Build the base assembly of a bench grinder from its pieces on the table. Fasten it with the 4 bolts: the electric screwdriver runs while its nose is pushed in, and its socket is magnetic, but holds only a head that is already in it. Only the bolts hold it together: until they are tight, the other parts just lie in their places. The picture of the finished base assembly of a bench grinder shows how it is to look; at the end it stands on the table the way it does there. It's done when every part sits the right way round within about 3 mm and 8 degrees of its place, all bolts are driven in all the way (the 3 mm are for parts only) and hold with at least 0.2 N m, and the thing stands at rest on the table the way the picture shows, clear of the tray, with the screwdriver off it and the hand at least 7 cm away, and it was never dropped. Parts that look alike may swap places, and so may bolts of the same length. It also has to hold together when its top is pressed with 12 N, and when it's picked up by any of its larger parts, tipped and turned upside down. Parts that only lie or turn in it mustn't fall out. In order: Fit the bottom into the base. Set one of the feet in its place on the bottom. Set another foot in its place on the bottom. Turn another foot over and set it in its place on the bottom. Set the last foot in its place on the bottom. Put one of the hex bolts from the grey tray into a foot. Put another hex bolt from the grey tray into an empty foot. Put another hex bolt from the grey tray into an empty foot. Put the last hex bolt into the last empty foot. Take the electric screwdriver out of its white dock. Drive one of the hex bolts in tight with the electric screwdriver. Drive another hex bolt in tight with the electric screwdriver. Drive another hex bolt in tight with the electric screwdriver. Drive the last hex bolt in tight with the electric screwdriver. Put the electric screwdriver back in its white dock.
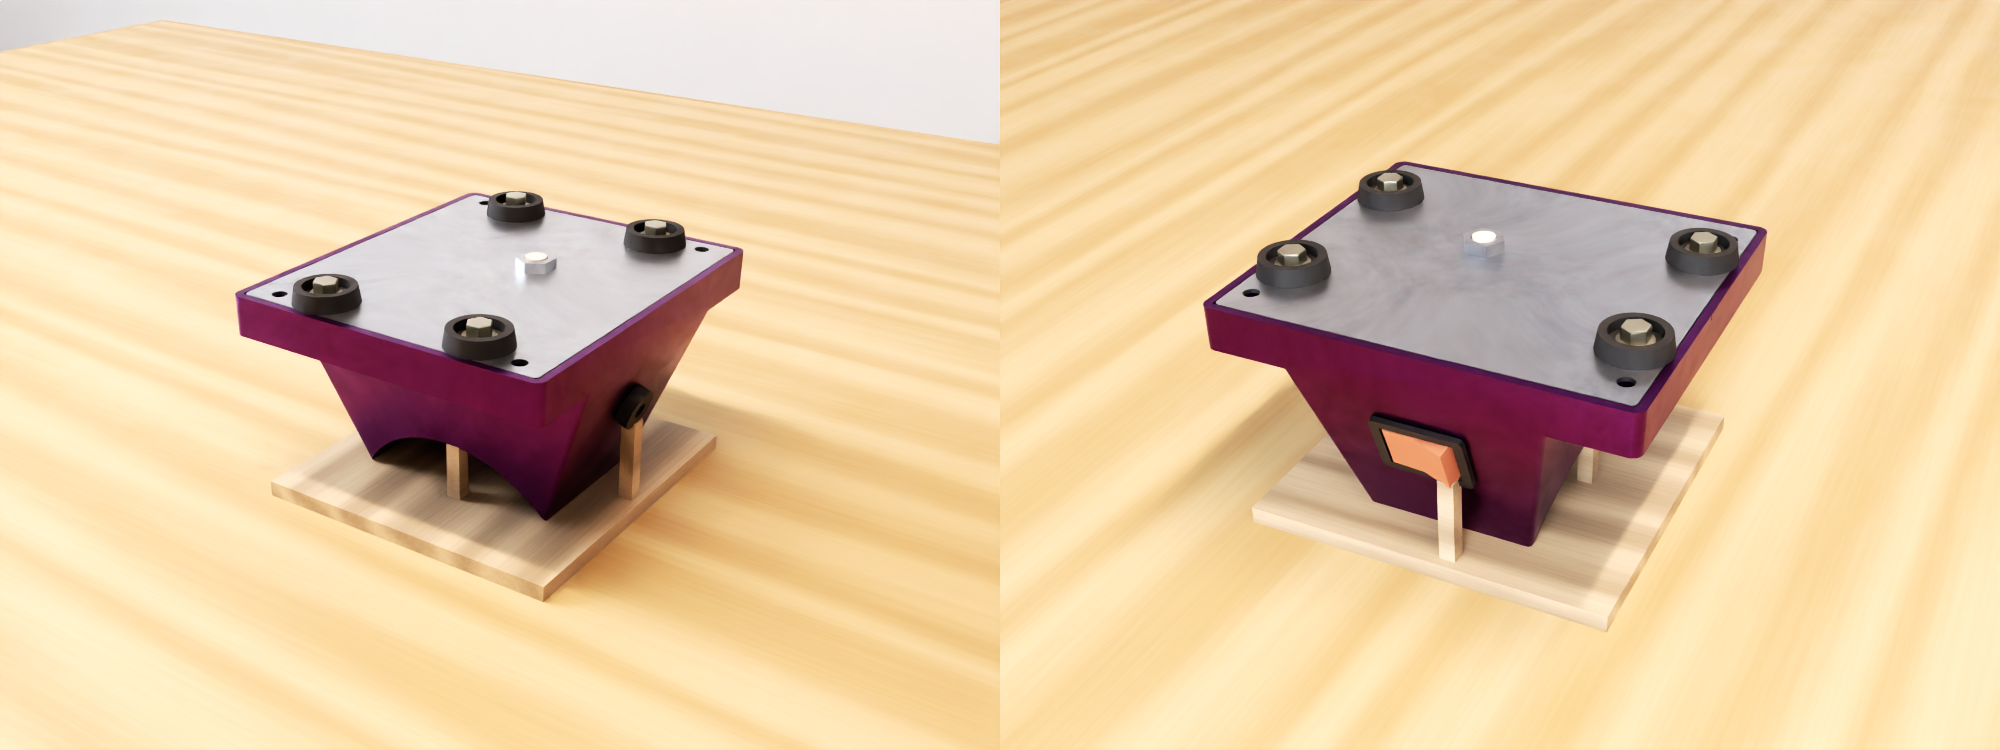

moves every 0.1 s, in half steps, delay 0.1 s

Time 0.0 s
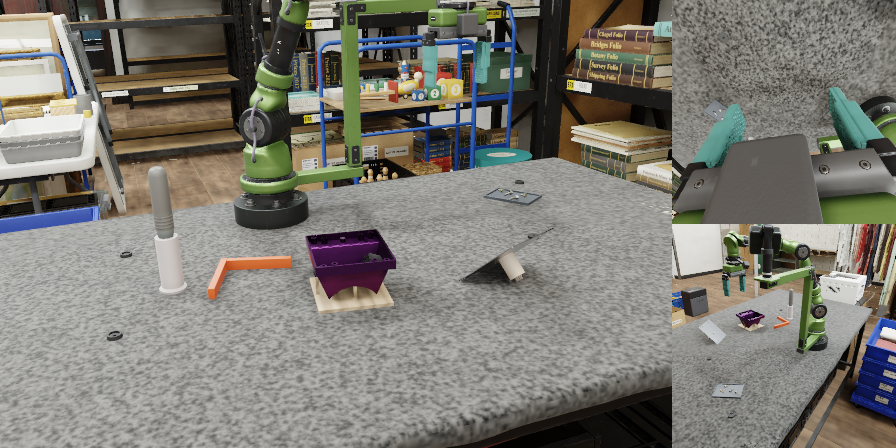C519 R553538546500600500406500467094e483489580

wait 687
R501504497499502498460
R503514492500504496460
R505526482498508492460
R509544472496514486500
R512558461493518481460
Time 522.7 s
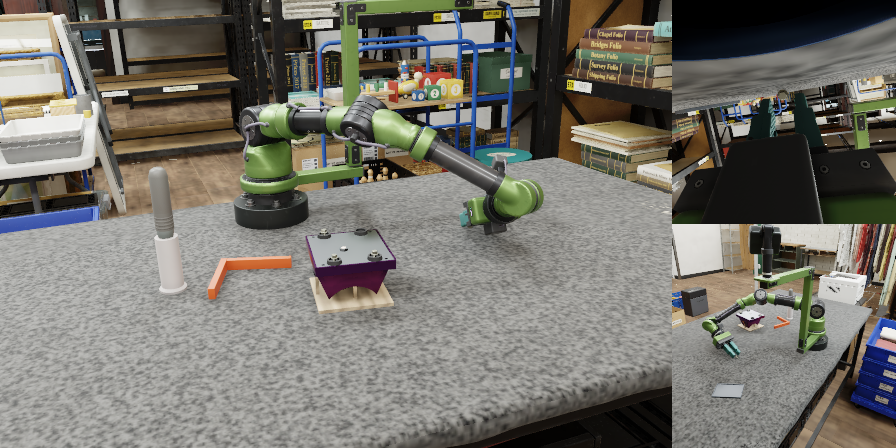C519 R565610563479547586403499477024e511550538

hold
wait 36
R500500500500500500496
R500502500500502500500
R497504499500504500500
R497506499
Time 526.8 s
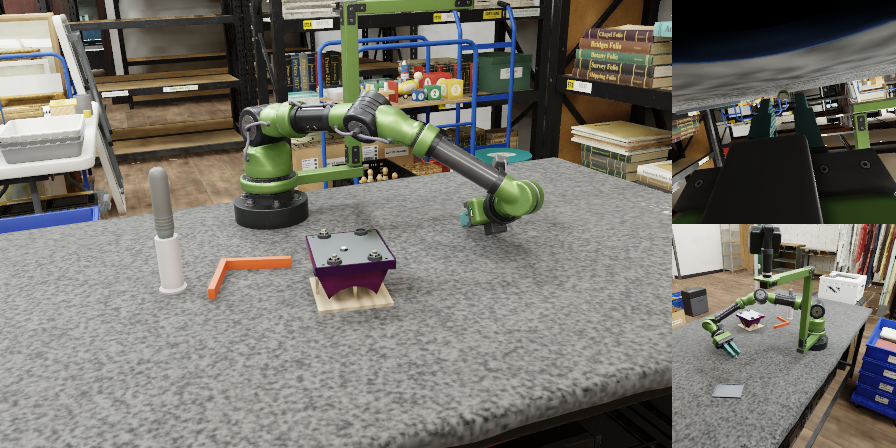C519 R565611563480547586403500477024e511550539

R500506500500500500496
R500504500
hold
hold
hold
Re504496505
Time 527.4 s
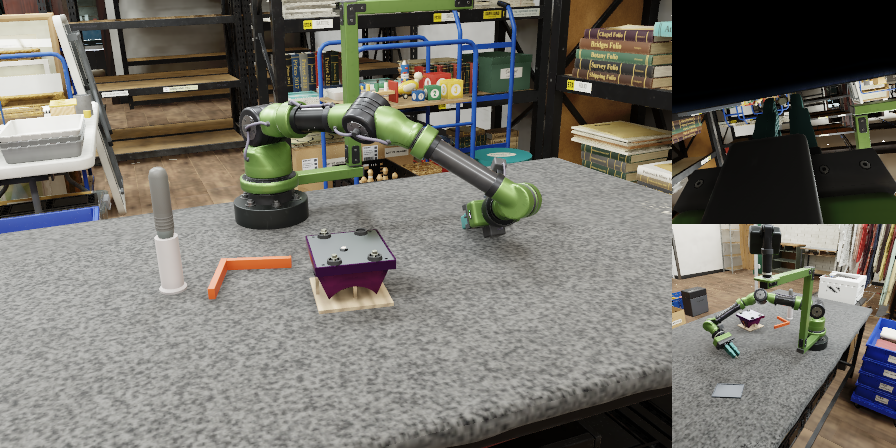C519 R565612563480547586402500478016e511550538

R500500500500500500484
hold
hold
hold
hold
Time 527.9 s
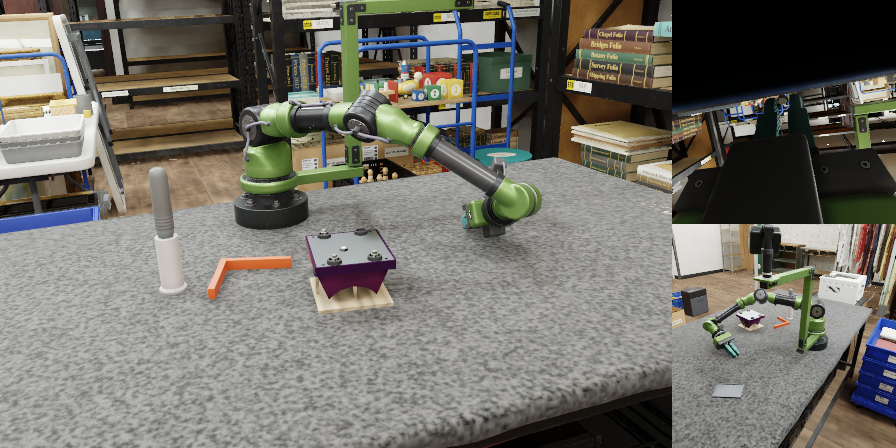C519 R565612563481547586402500478014e512549539

hold
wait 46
R500496500
R500486500
R497472499497502499500
R490462498489502496500
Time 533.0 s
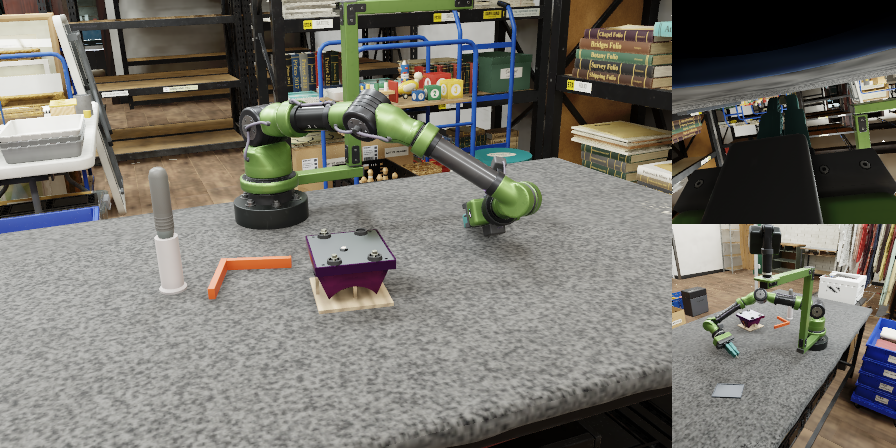C519 R565610563480547586402500478008e511548539

R476458496478502495500
R449466495469502495500
R427476495466504494500
R418482490463504493500
R417486484463504493500
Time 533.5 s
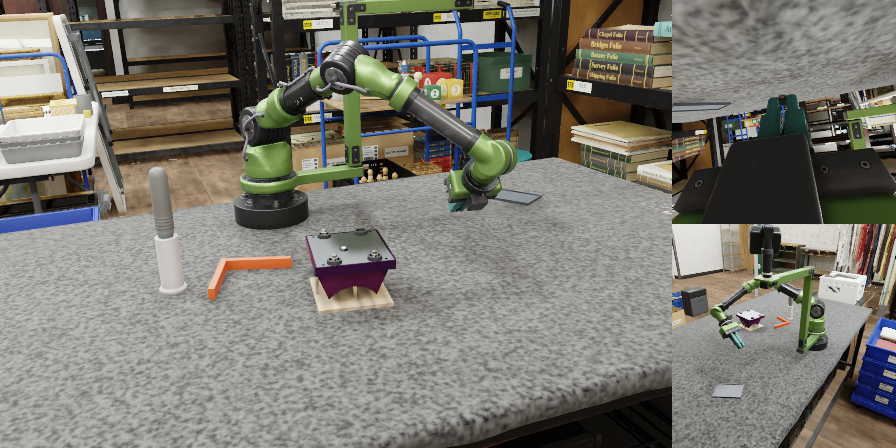C519 R555602562486565575402500481008e500524540

R418486477464504495500
R420484467463504496500
R426480455463502496500
R431480447463502496500
R435480438463504496500
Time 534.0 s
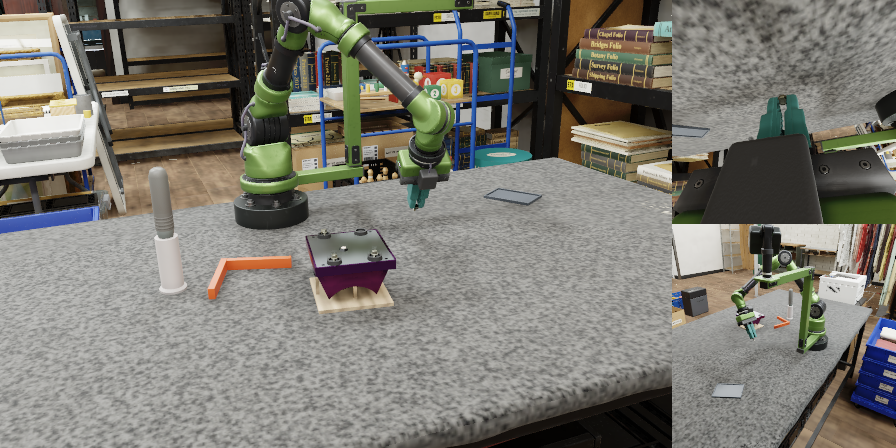C519 R534597555493587548401500485008e482499553

R442480433463504496500
R445480426463504496500
R449478425463504496500
R453478420463504497500
R456478417463504497500
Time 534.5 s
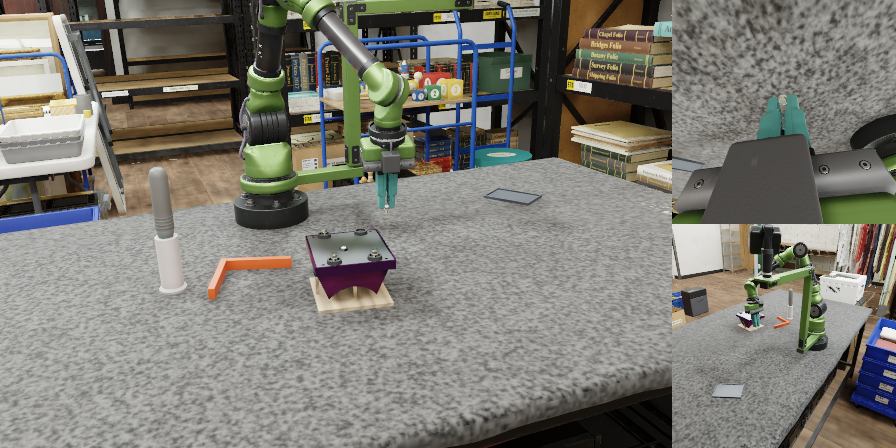C519 R518592537499599516401501489008e470489568

R462480416463504497500
R467480416463504497500
R471480425468502498500
R475484439472502498500
R483488455479502499500
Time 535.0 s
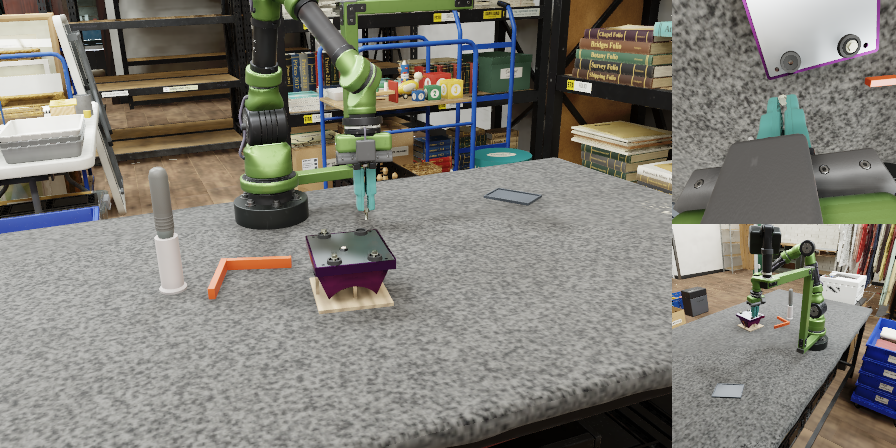C519 R508586515501599483400500492008e466486574

R492492473488502499500
R496496486
R498500496497500499500
hold
hold
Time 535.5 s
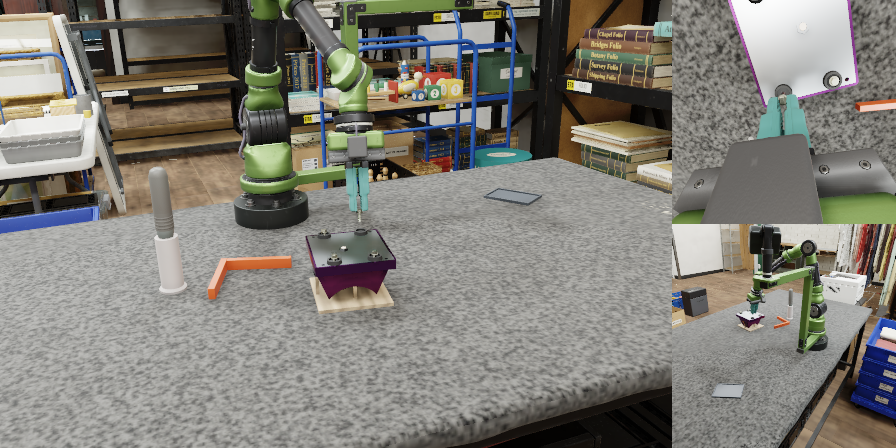C519 R505585508502596473400500493008e465486575

Re510500506
hold
hold
hold
hold
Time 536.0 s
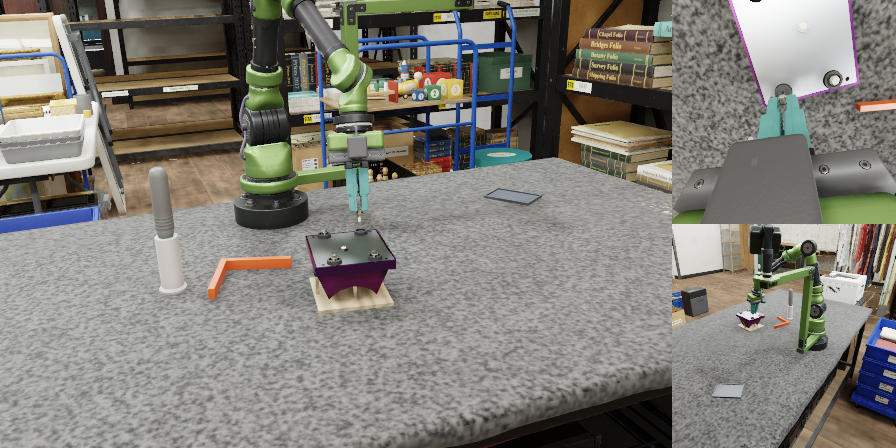C519 R505585508502596473400500493008e466486576

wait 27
R500504500
R502516499501500502500
R502524499
R500520500
R501514502
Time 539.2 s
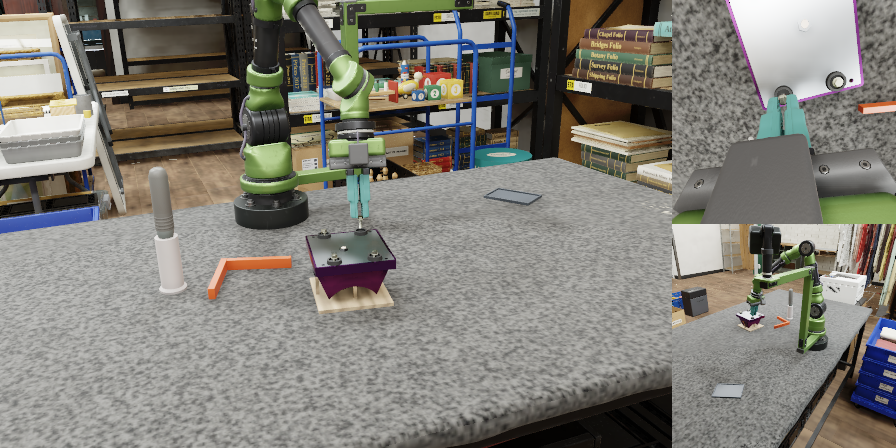C519 R506588508501596473400500493008e468486574

R501512502
R500508500
hold
hold
R500500500
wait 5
R498506501
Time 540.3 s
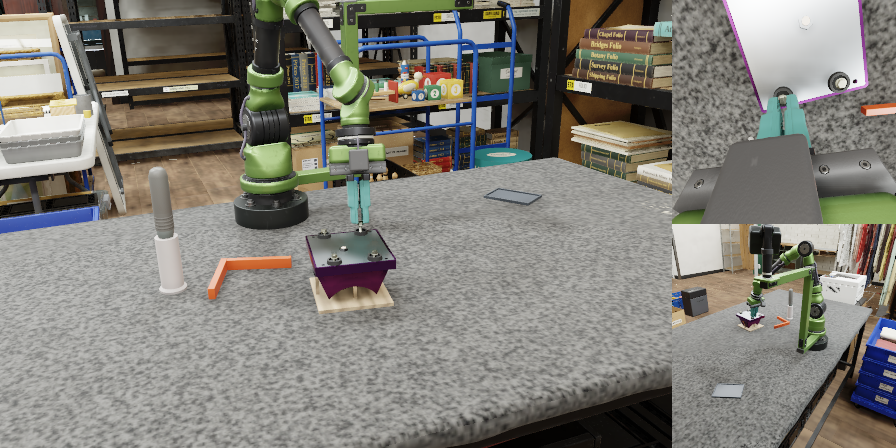C519 R506590508501596473400500493008e468487573

R498510501
R500510500
R500508500
R500506500
hold
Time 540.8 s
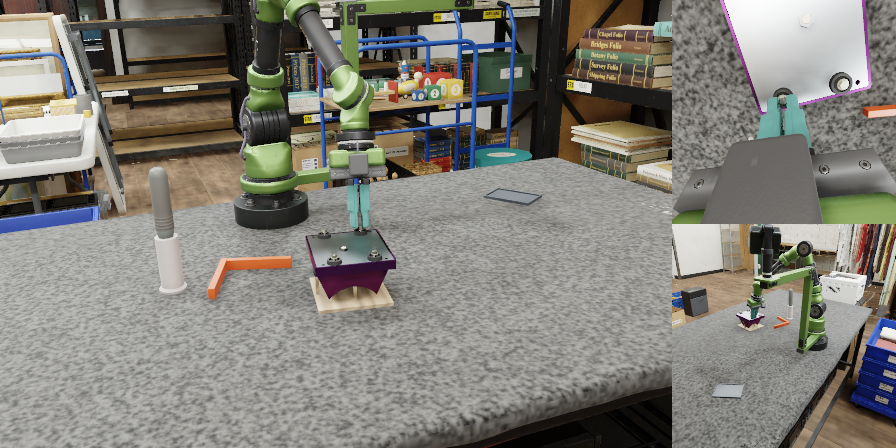C519 R505592508502596473400500493008e469487572

R500504500
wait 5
R500500500
R500500500500500500514
R500500500500500500510
hold
hold
hold
hold
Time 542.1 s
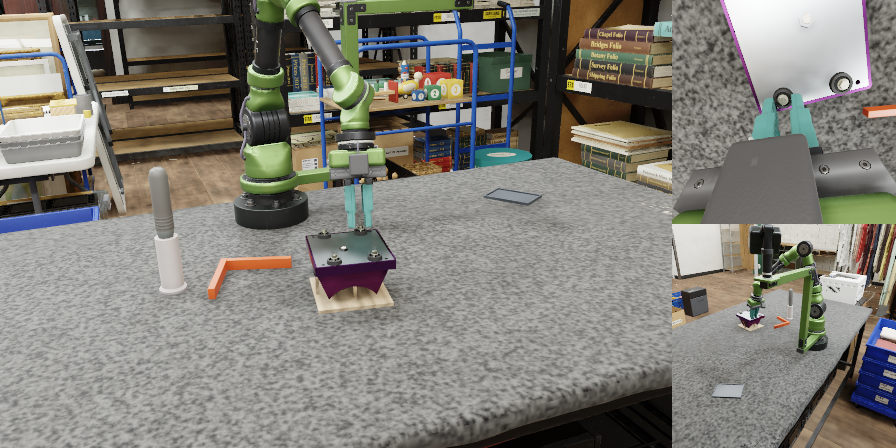C519 R506592508501596473400499493018e469487572

hold
hold
hold
hold
hold
Re507500506
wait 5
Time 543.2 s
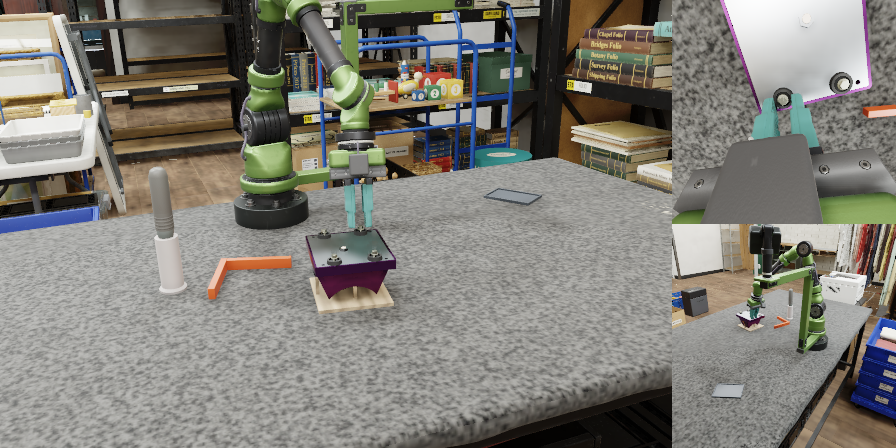C519 R506592508501596473400499493018e470487573

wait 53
R500494500
R500484500
R497468499502502499532
R491450500504506500500
R480434500504510500500
R463422497504512500500
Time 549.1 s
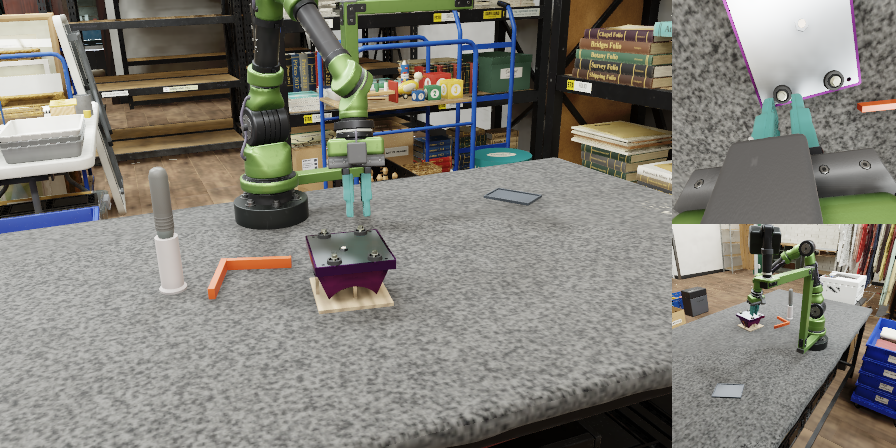C519 R505585508501597474400500495022e468486576

R449418495507514501500
R445418495509514500500
R440420495509514500500
R436422495509514500500
R430428493509514500500
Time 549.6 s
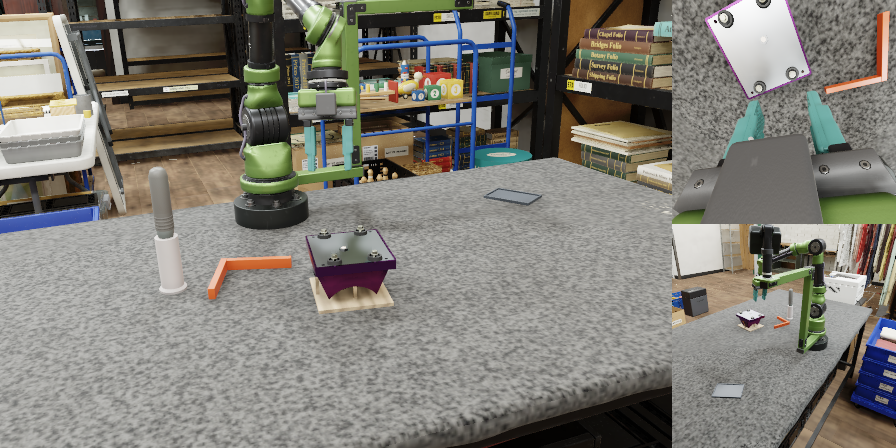C519 R492564508499598480400500507050e461484586

R421438493506516499500
R414452492506516499500
R408466493508514498500
R404480493509514500500
R401494492507514501500
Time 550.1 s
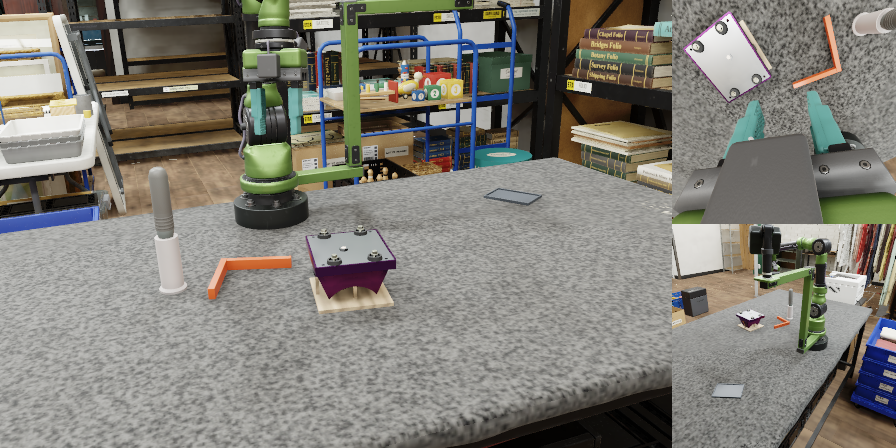C519 R470548506498599488402501521050e458483589

R400504490506514499500
R400510490508514498500
R402516489508516498500
R403522491507516497500
R408526493505514497500
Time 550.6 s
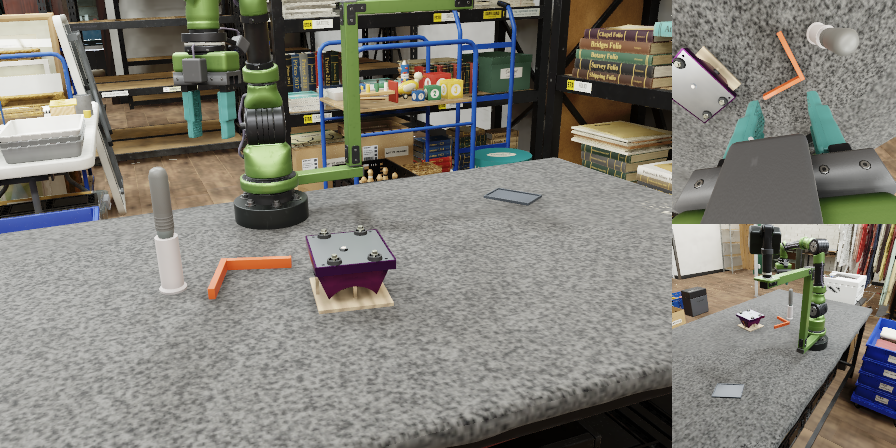C519 R444549503498600495406500534050e457484582

R420526494506512499500
R435522493504510500500
R454516495502506499500
R472510498500504500500
R488504499
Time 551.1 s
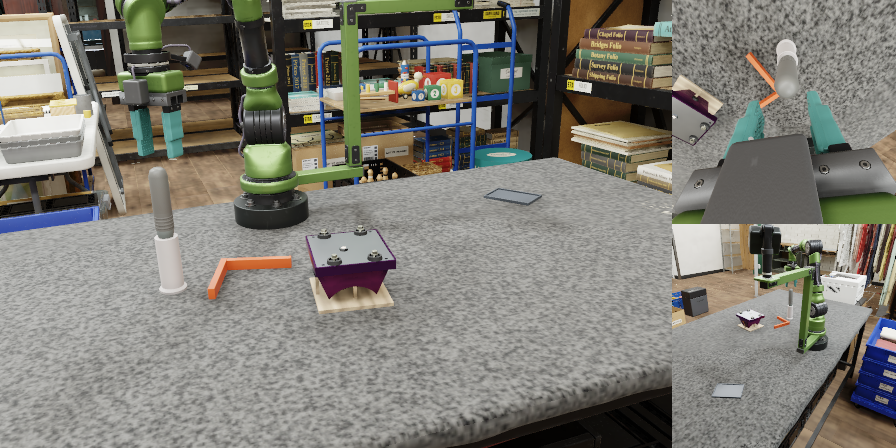C519 R424555502500600500410500543050e454486572

hold
hold
hold
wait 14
R500516500
R501546497
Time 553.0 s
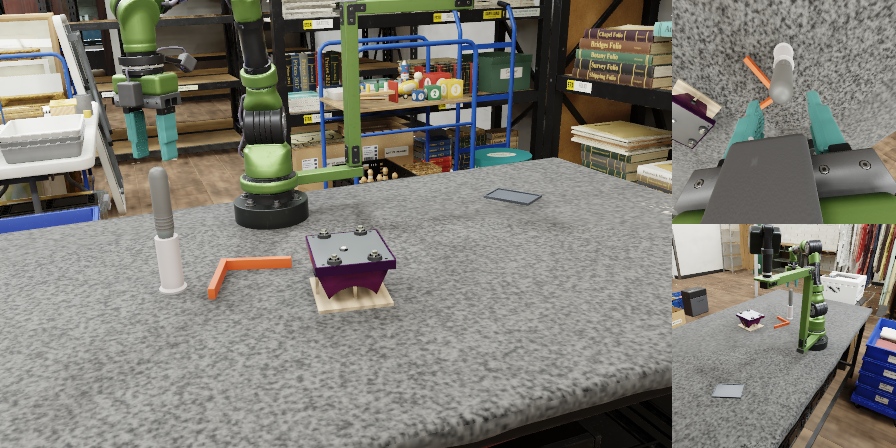C519 R423556502500600500410500544050e454486572

R501570497
R501578497
R501570497
R500554500
R500538500
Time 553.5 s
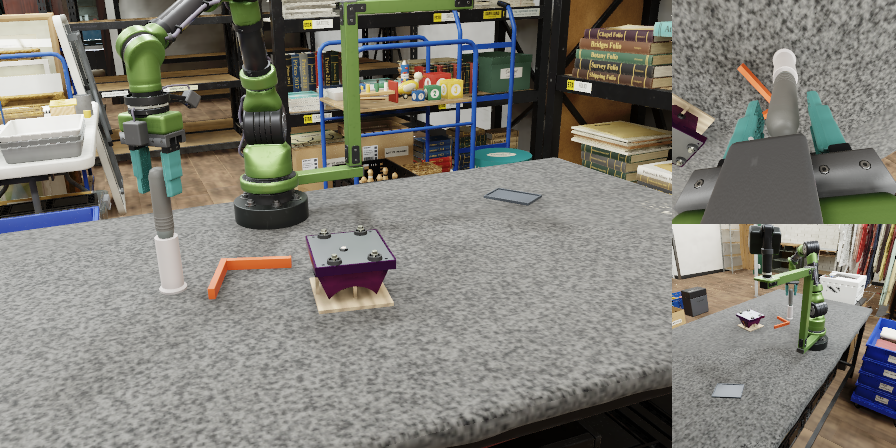C519 R423572501500600500410500544050e454488567

R500526500500500500500
R500516500500500500460
R500506500500500500460
R500500500500500500460
hold
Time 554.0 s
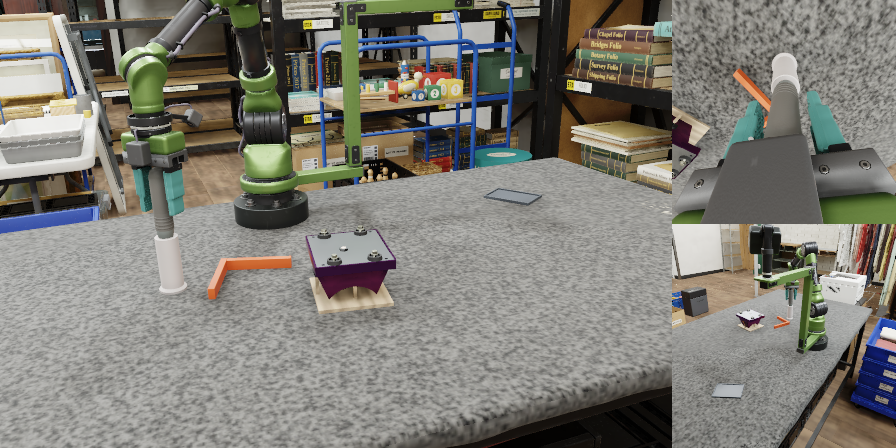C519 R423579501500600500410500544050e453489564

R500500500500500500460
R500500500500500500467
hold
hold
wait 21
R504492498
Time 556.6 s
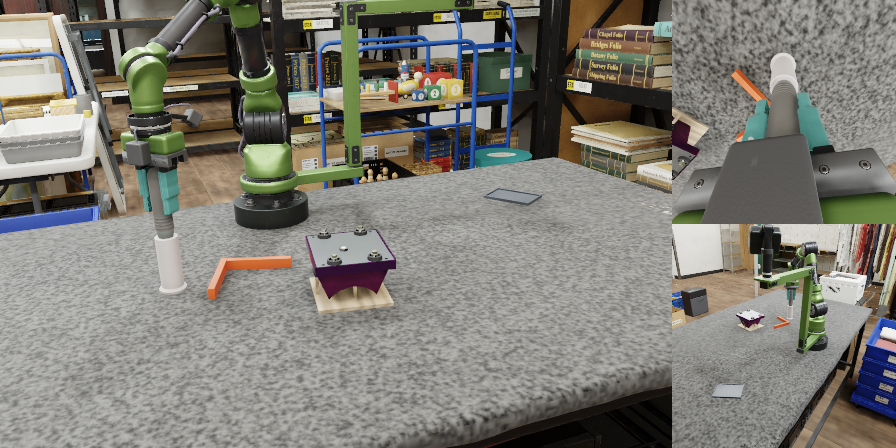C519 R422579501499600500410499544031e453489564

R504480498
R503458496
R499436498
R500418500
R500408500
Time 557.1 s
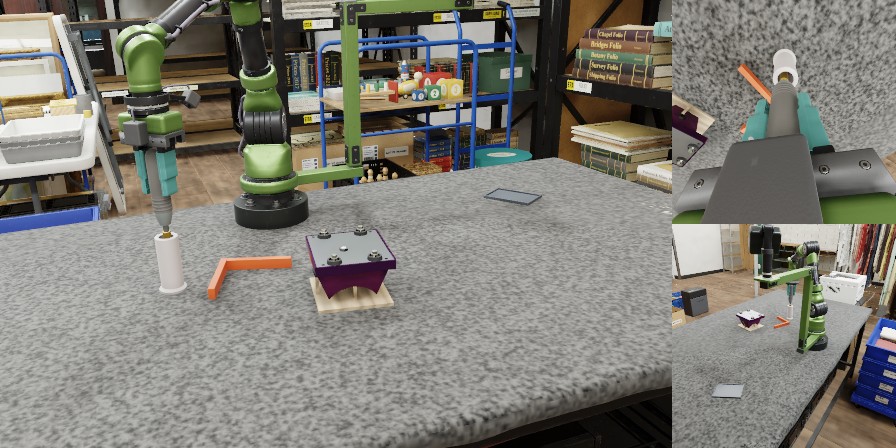C519 R423571501500600500410500544031e454488567

R503404501500504500500
R509406500500510500500
R536434501500520500500
R572472502500528500500
R594498502500532500500
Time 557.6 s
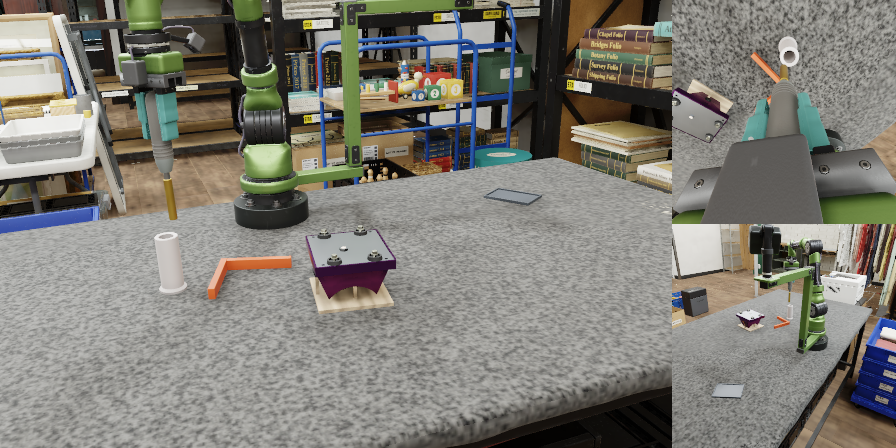C519 R428547501500600500415500553031e455486573

R599508504500532500500
R599510504500532500500
R599510504499532498500
R597510503499532498500
R597508503500534500500
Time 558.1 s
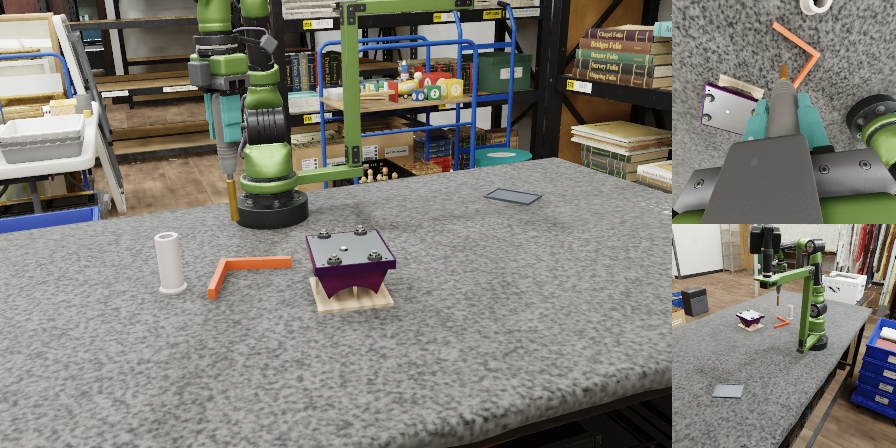C519 R455550502500600500435500576031e458485579

R598508502500534500500
R597510505500532500500
R588508505499530498500
R579506503499526498500
R560504500500520500500
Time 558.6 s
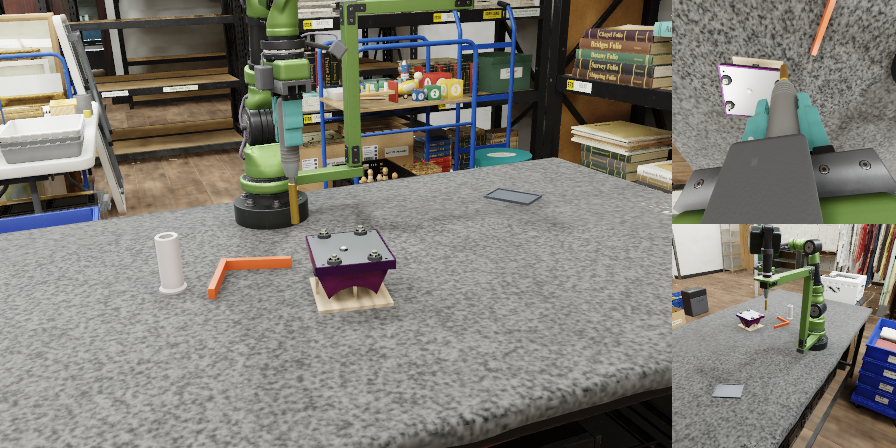C519 R478552503499600500457500590031e462485578

R540504501500514500500
R521502501
hold
R500498500
hold
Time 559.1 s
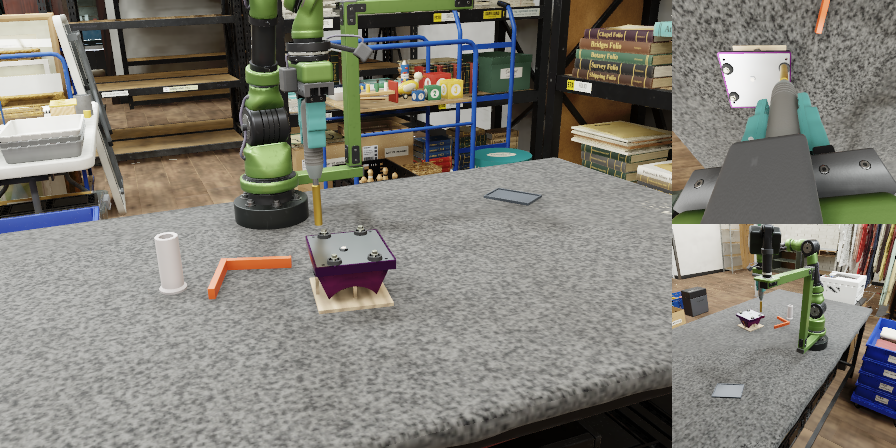C519 R487554503500600500467500594031e464485577

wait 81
R503500501
R513506505499502503500
R520512506500500504500
R513510505499500503500
R504508503
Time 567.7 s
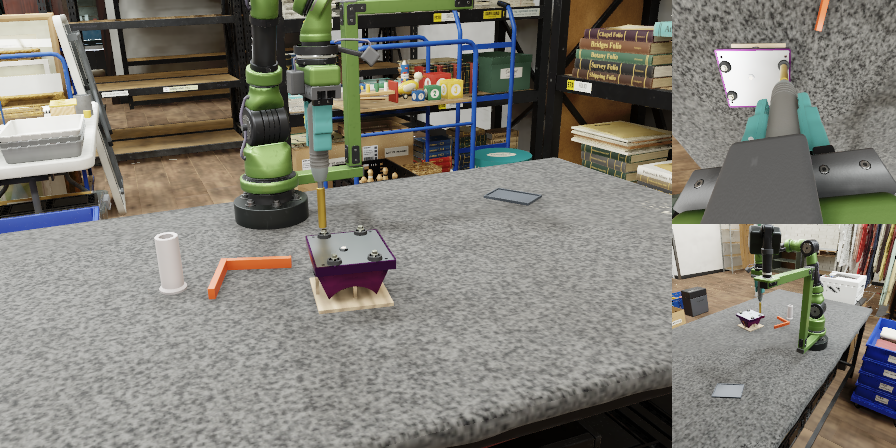C519 R490555504497600500467500594031e465486576

R501506502
R500506500
hold
hold
hold
hold
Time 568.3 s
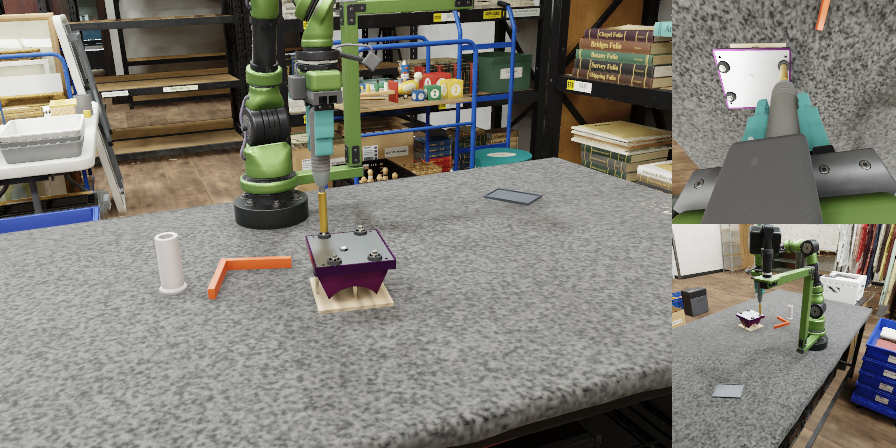C519 R490557504498600499468500595031e465486576

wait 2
R500504500
R500510500
R500514500
R500516500
R500516500
R500516500
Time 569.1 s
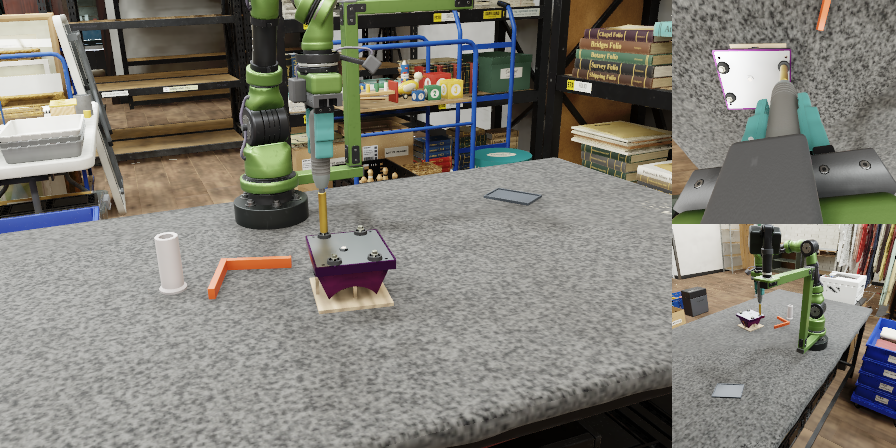C519 R490558504498600499468500595031e465486576

R500518500
R498520501
hold
hold
hold
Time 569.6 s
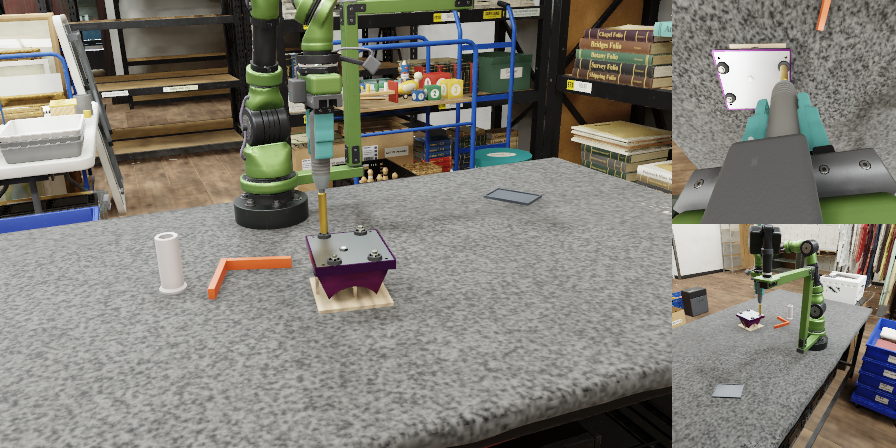C519 R490558504498600499467500595031e465486576

hold
R500520500
hold
hold
hold
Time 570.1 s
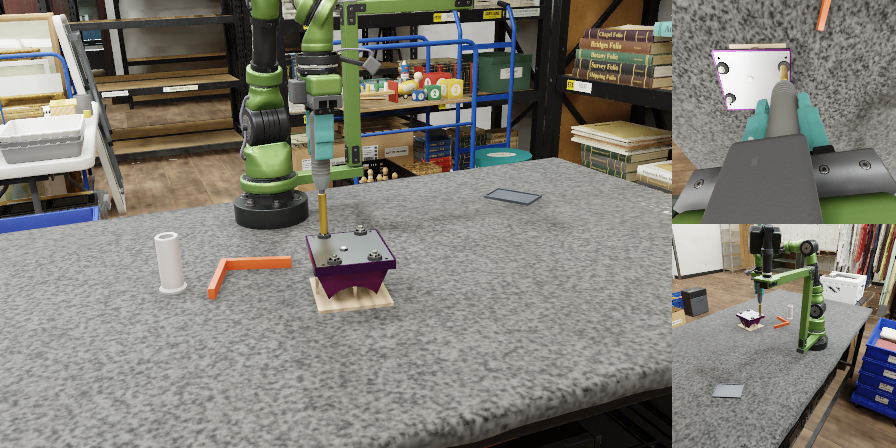C519 R490559504498600499468500595031e465486576

hold
R498520501
hold
hold
R500520500
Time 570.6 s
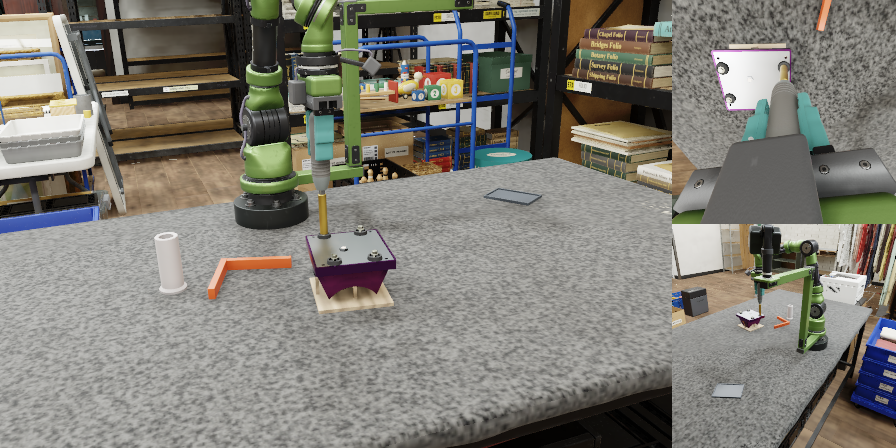C519 R490559504498600499467500595031e465486576

hold
hold
R499520503
hold
hold
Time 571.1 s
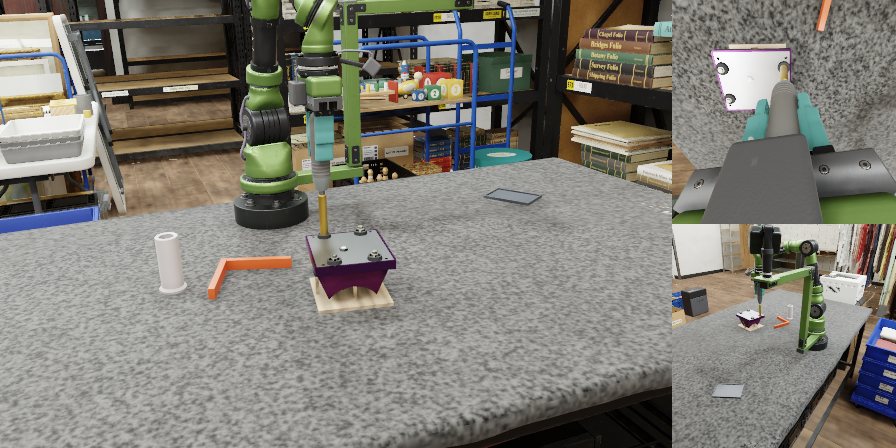C519 R490559504498600499468500595031e465486576

R500520500
hold
hold
R498520501
hold
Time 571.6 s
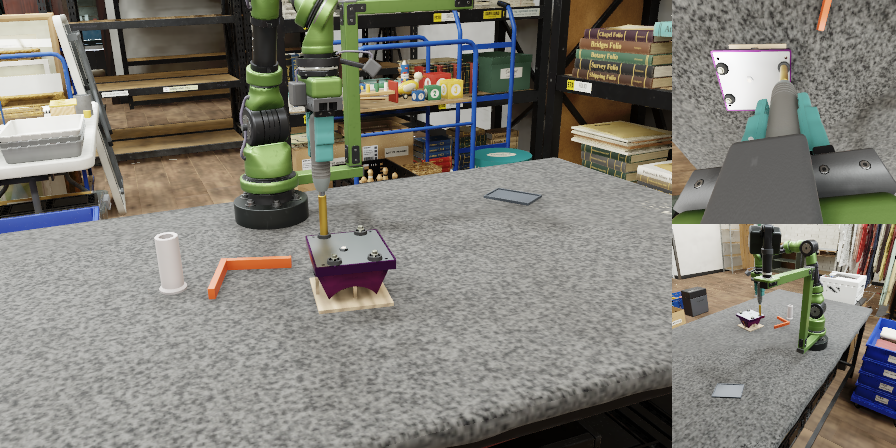C519 R490560504498600499467500595031e465486576

R498520501
hold
R500520500
hold
hold
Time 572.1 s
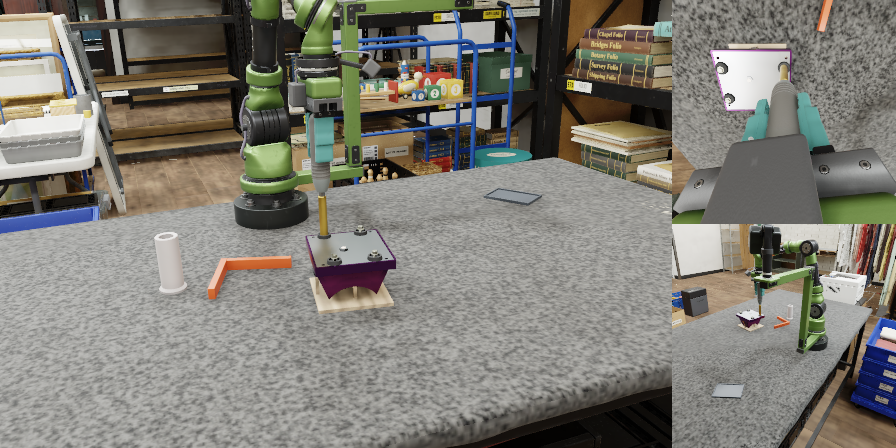C519 R490560504498600499466500594031e465486575

hold
hold
hold
hold
R499496503
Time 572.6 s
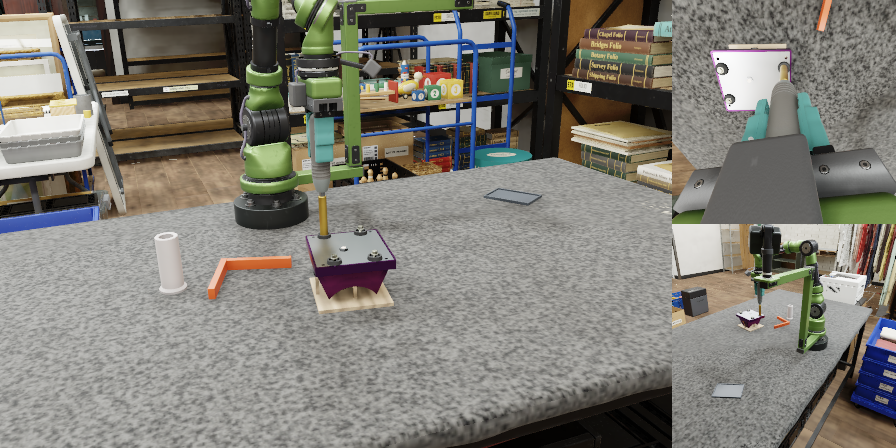C519 R490560504498600499467500595031e465486575

R497466504
R497460504
R498474501
hold
hold
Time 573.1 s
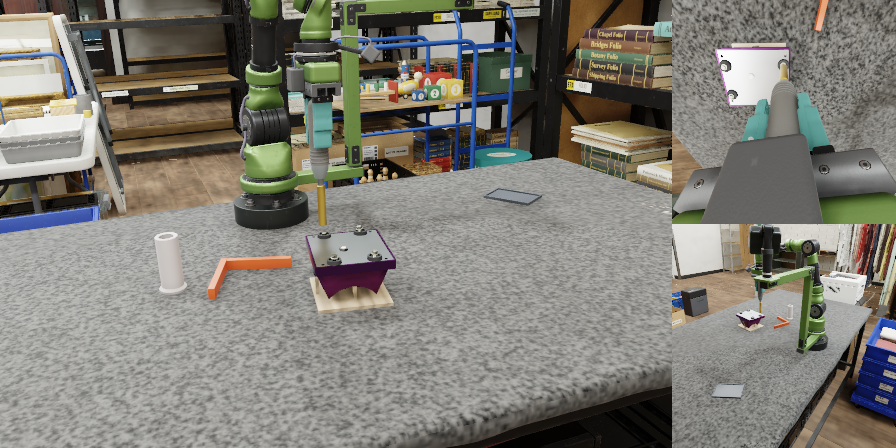C519 R490554504498600499467500595031e465485577

hold
hold
hold
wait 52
R500492500500502500500
R500482500500504500500
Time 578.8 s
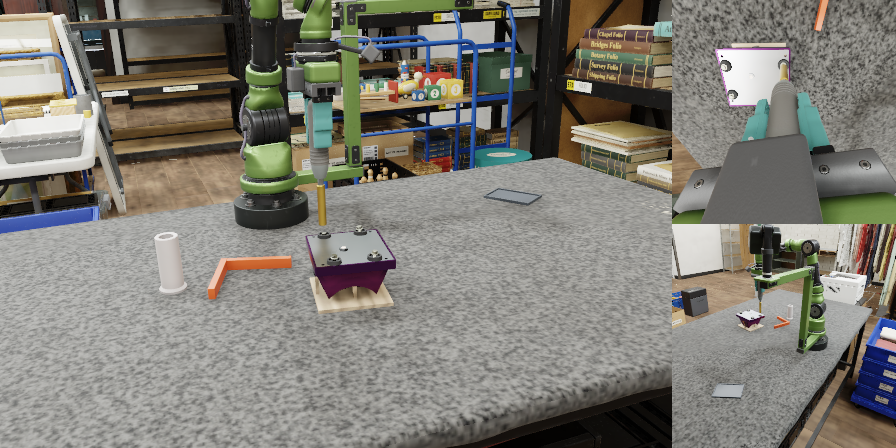C519 R490554504498600499468500595031e465485577

R510478502500512500500
R526482503500520500500
R543494506500524500500
R553508508500524500500
R548516508500522500500
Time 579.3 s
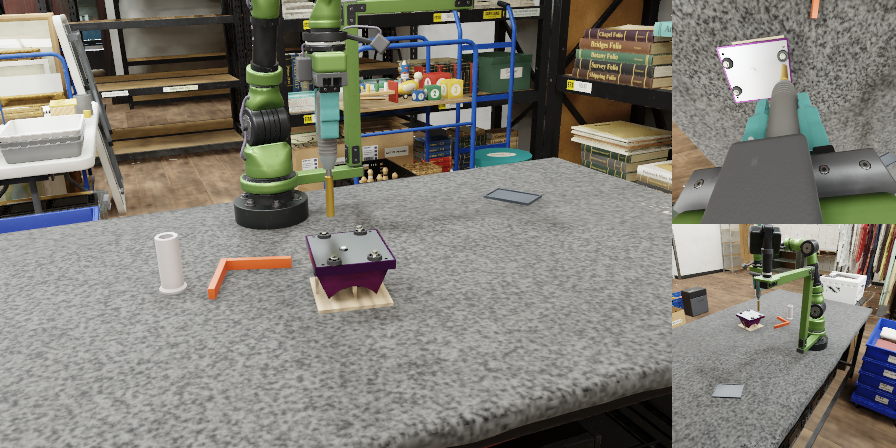C519 R495550505498600499480500598031e466486576

R536514505500516500500
R521508503500510500500
hold
hold
hold
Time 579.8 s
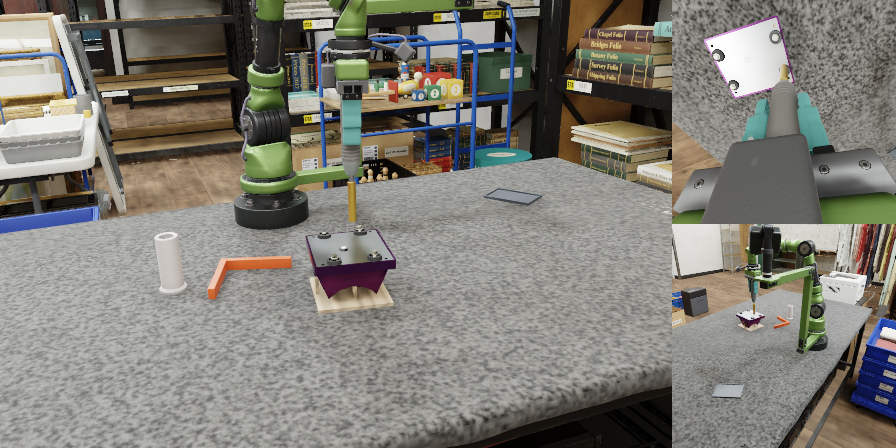C519 R503554506497600500493500600031e469486575

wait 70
R503500501
R510504502
R518510500
R513510500
R504508500
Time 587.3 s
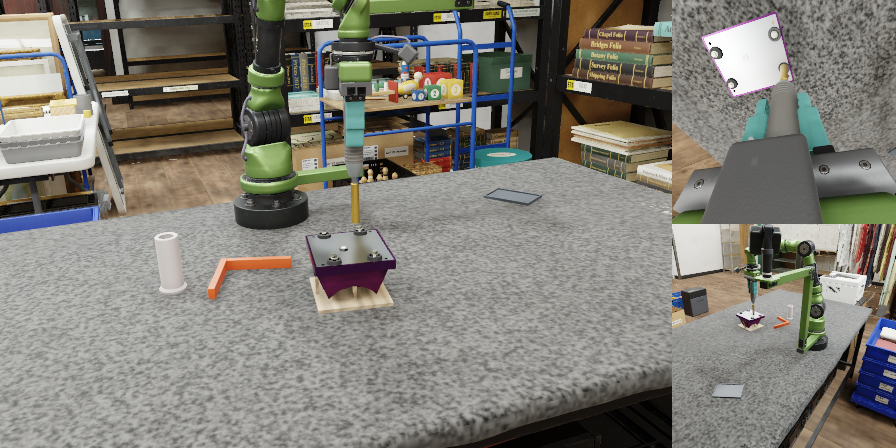C519 R505555506497600500493500600031e469487574

R500504500
R500502500
R503502501
R504502503
R505502502
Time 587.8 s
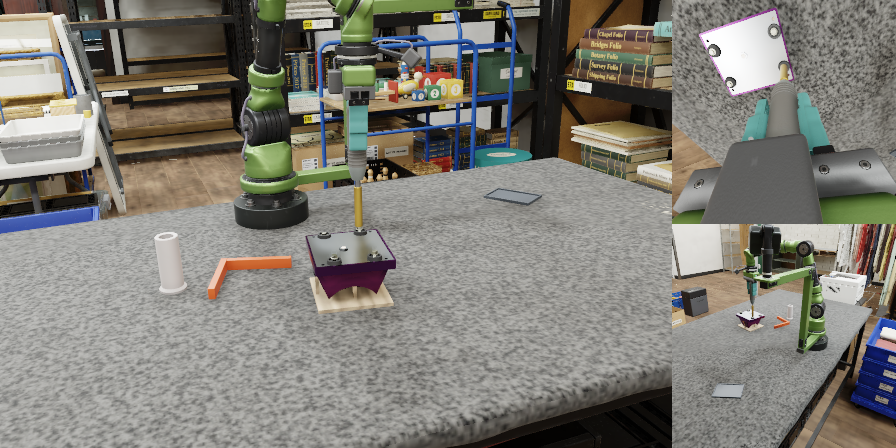C519 R505556506497600500493500600031e470487574

R505502502
R503502501
R500504500
hold
hold
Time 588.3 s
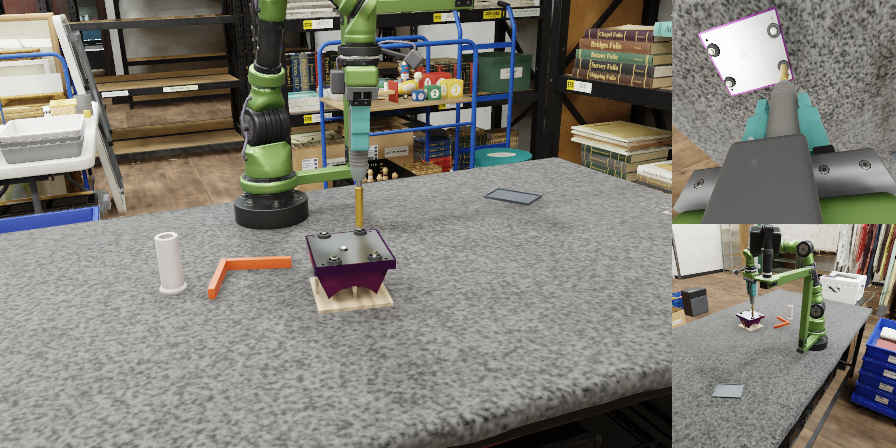C519 R506556507496600500493500600031e470487573

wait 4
R500500500
R500496500
hold
R503496501
R503500501
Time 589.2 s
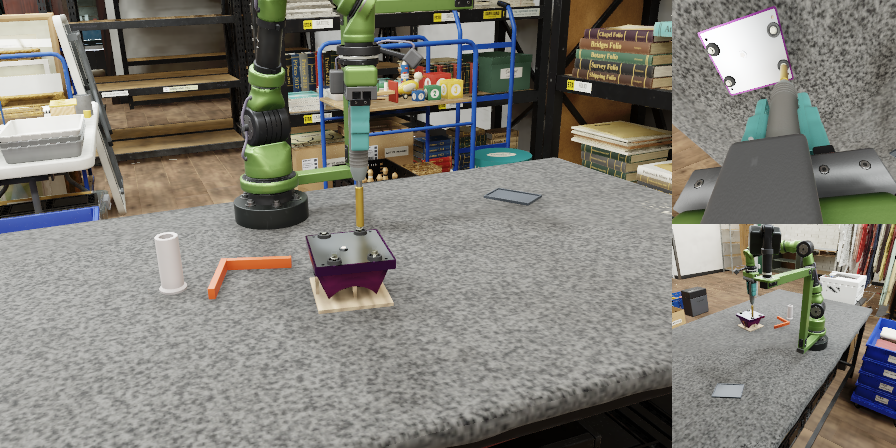C519 R506556507497600500493500600031e470487574

R503504501
R500506500
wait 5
R498506501
R498510501
hold
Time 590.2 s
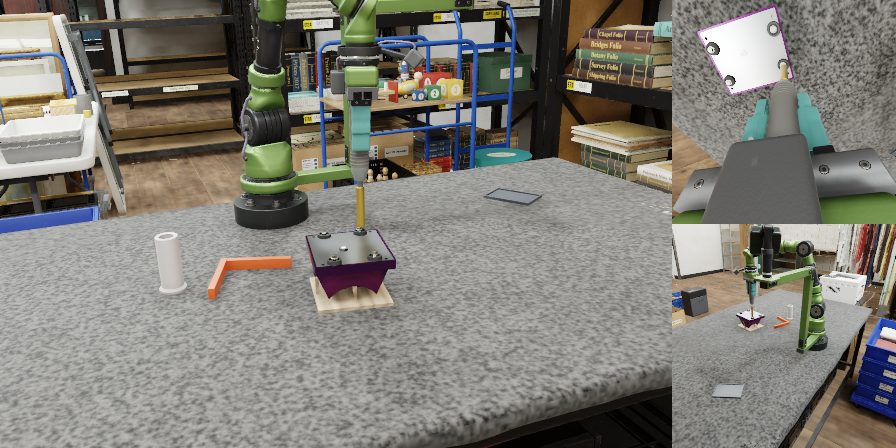C519 R506556507497600499493500600031e470487574

R500508500
R501510502
hold
hold
hold
